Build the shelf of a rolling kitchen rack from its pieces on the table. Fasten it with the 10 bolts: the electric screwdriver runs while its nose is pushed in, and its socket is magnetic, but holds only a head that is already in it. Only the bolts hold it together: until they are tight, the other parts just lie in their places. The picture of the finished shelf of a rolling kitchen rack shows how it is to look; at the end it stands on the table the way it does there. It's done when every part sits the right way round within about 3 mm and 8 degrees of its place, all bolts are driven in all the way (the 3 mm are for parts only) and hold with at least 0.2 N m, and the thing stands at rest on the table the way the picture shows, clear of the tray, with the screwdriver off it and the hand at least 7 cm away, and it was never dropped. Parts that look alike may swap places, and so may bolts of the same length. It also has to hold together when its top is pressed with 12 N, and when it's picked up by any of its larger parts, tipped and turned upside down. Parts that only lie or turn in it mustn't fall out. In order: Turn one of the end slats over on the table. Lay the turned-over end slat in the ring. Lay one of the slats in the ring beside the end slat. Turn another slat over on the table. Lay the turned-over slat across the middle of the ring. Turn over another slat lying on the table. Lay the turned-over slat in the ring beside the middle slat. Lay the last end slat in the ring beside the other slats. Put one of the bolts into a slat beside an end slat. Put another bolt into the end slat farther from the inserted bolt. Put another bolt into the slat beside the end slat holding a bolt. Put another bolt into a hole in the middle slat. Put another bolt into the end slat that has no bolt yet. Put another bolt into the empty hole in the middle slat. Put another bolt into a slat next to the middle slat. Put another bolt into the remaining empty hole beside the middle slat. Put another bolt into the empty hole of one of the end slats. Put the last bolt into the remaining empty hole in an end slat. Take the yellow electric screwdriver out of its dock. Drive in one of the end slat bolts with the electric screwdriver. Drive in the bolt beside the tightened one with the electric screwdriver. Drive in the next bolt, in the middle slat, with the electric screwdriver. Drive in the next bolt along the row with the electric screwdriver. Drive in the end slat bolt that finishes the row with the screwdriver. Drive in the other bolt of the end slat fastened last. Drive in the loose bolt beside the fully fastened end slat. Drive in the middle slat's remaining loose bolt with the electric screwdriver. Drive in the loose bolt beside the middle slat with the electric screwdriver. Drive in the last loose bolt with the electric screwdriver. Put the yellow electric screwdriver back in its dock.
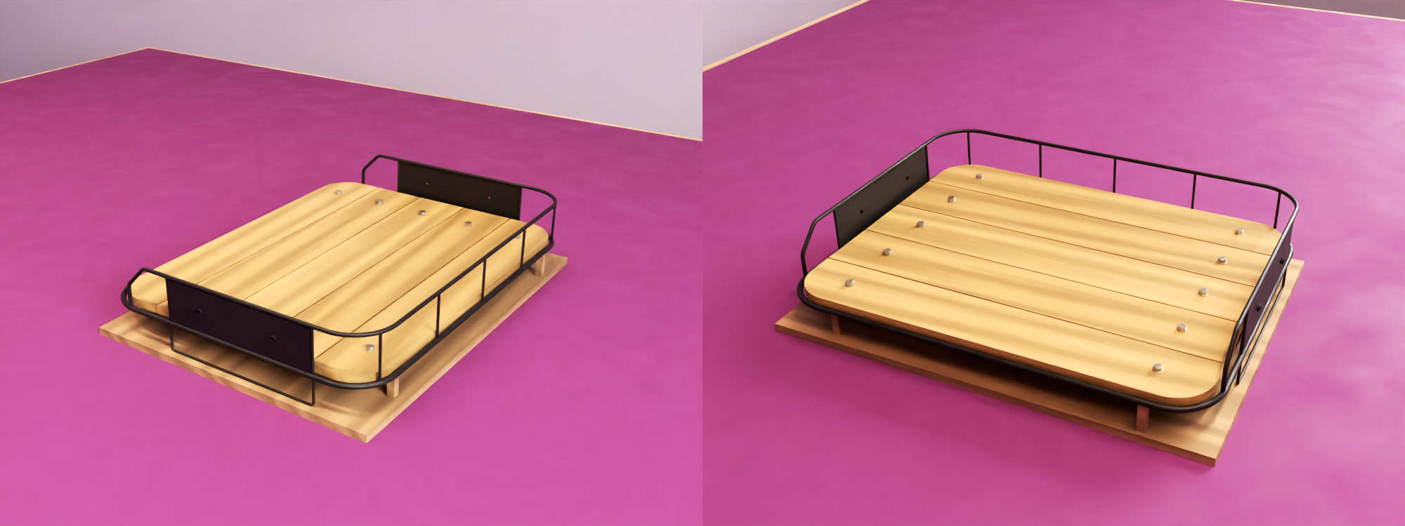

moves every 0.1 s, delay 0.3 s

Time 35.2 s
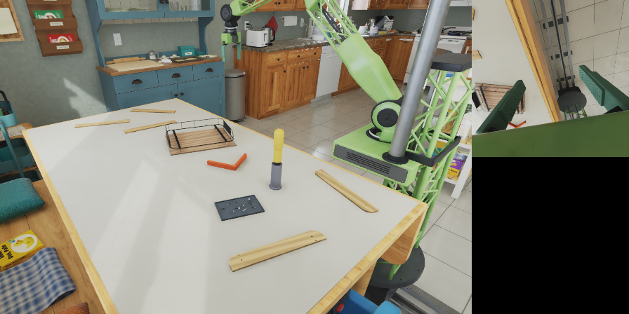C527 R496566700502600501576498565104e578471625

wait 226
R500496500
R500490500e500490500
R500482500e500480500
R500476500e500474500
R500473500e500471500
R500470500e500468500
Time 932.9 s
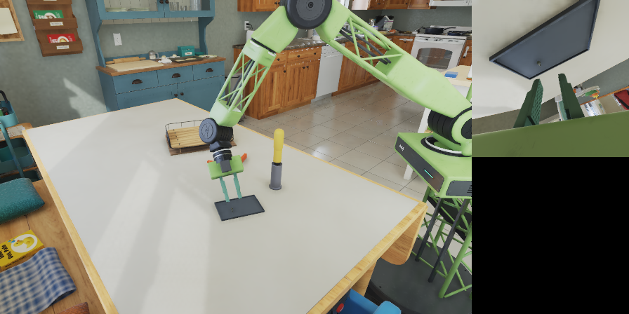C527 R500637441525572435597482517030e549494485

R497502499488506507500
R498507499491505505500
R499512500495503503500
R500511500
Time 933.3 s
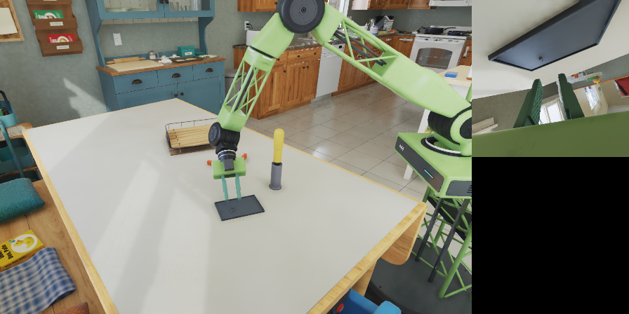C527 R498635440510556418599496510030e546498493

R500507500499500500500
R500503499
R500502500
hold
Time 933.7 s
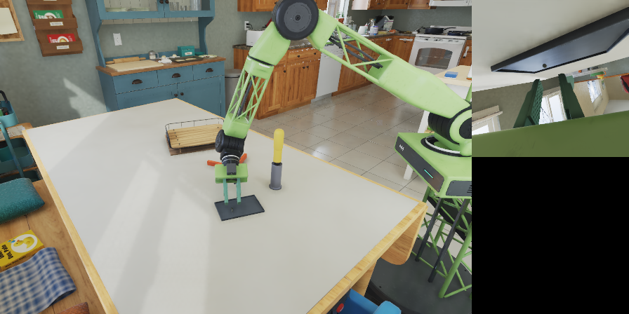C527 R498639440506550414600500507030e544502494

hold
hold
hold
hold
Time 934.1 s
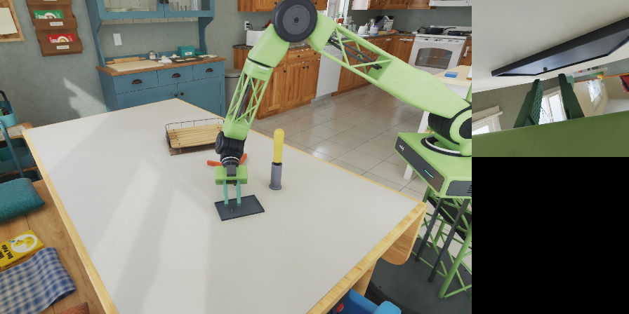C527 R498640440506550414600500507030e543503494

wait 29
R500500500500500500484
R500502500
R499504500500499500481
R499506500
R499507500500499500500
R499507500
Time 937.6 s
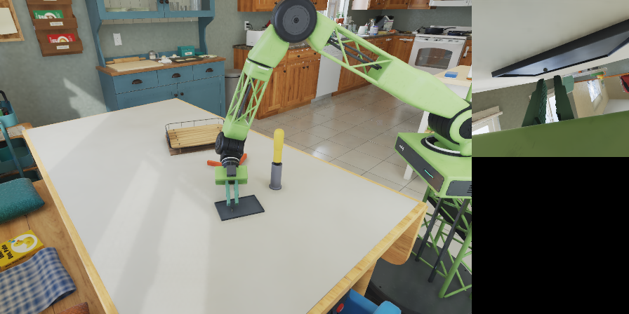C527 R498641440506550414600500507010e543504494

R499506499
R500505499
R500504499
hold
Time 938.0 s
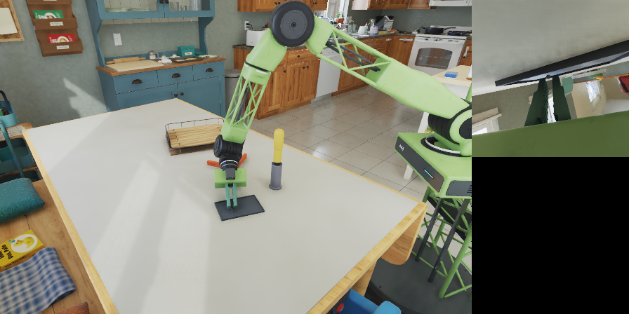C527 R497644440507550414600500508010e542506494

hold
R500503500500499500495
R500503500500499500495
R500503500500500500492
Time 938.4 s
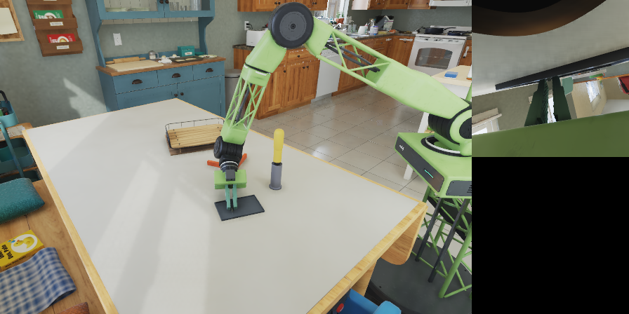C527 R497645439507550414600500508010e541507494

hold
hold
hold
hold
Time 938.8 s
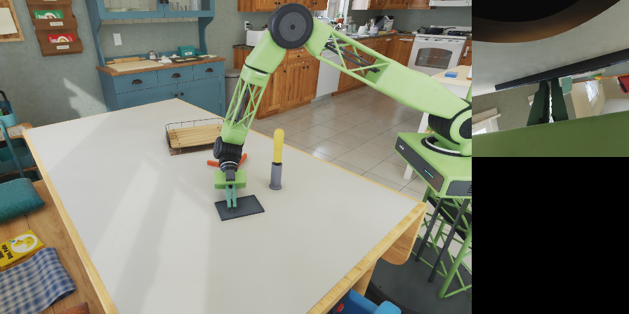C527 R498645439508549413600500509006e541508494

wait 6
R500501500
R500500500
R500499500
R500497500
R500492500
R500486500
R500477500
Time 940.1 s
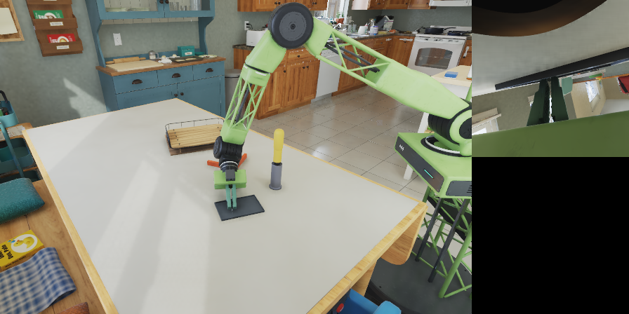C527 R497644439508550413600500509006e541507494

R500471500
R501474500
R500481500
R500491500500500500500
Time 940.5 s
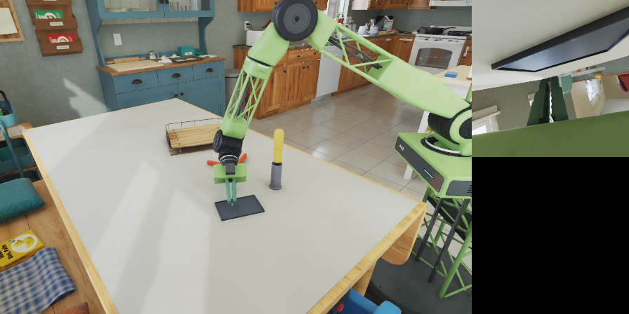C527 R498635439508550414600500509006e545500494

hold
hold
hold
hold
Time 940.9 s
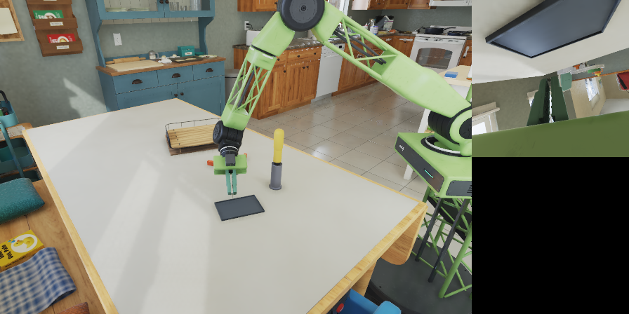C527 R498630439508550414600500509006e547496494

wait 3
B504496494
B513487479
B523476463
B530470453
B530472455
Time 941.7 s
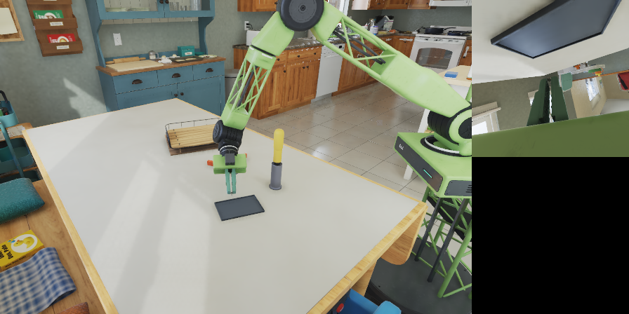C527 R496630443506550414600500508006e547496496

B522481467
B510492485
hold
hold
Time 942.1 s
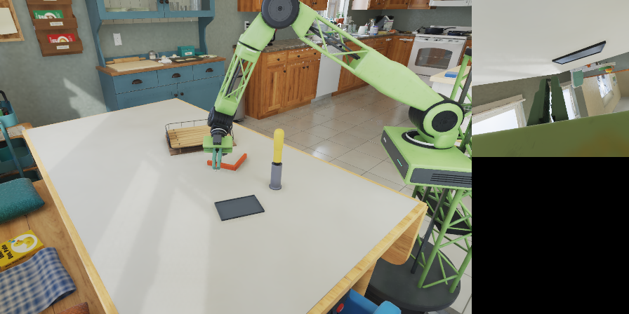C527 R481630485495550413600500495006e538496528

hold
hold
hold
hold
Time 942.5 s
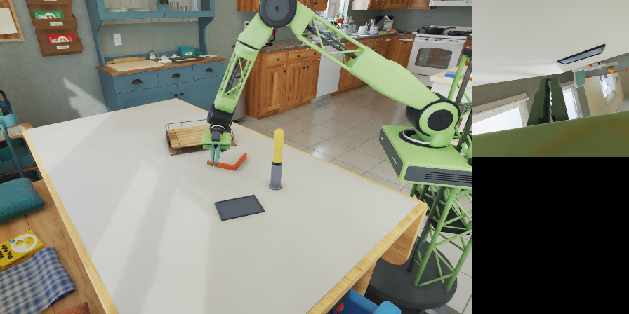C527 R480630488494550414600500493006e537496535

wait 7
R500498504501499499500
R500495511503498498500
R501491521507497496500
R502488534510495494500
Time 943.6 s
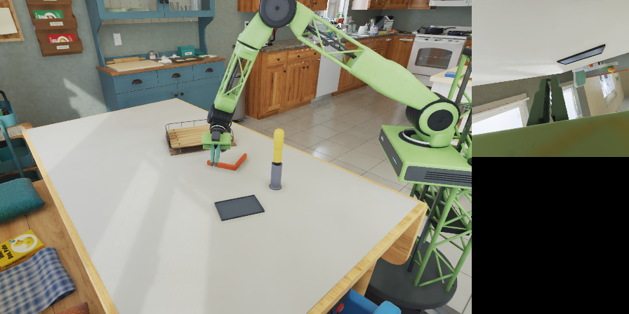C527 R479630488494550414600500493006e537496535

R502487543513494493500
R501489547515493493500
R502491546516494494500
R501495548516495494500
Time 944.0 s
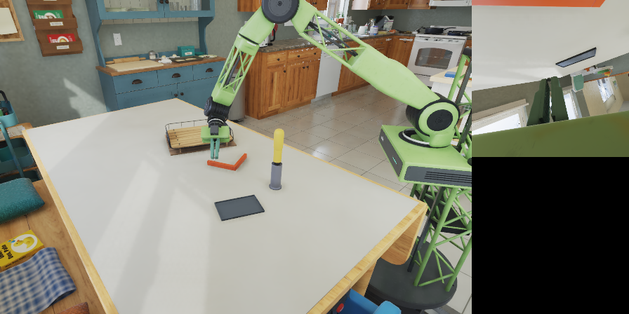C527 R480627498501558418600495498006e540492538

R501497549516495495500
R499500548517495496500
R499500549518496497500
R499501549518496498500
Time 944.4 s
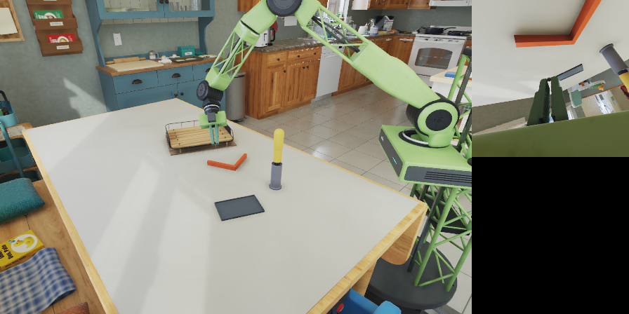C527 R480622521514576436599485504006e545486545

R499502550518496499500
R499502549518497500500
R499502550518497500500
R498503551518497501500
